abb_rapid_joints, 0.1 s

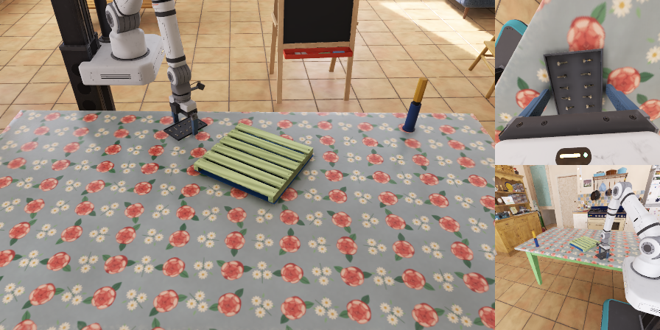R joints 51 44 124 0 13 83, 324 -326 773, 0 0 -100, 72 -70 0, 110. Torso joints 518. Base. Camera 587 -1650 1672, -1 77 -64, 100 1 0
MoveAbsJ [50.9,43.9,123.7,0.5,12.7,83.1], vmax, fine, tool0;
g_MoveTo 109.8;
Set_torso [517.5];
Set_base [0.0,0.0,0.0];

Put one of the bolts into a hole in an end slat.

MoveAbsJ [50.8,43.1,124.0,0.5,13.1,83.2], vmax, fine, tool0;
Set_base [-0.1,0.0,0.0];
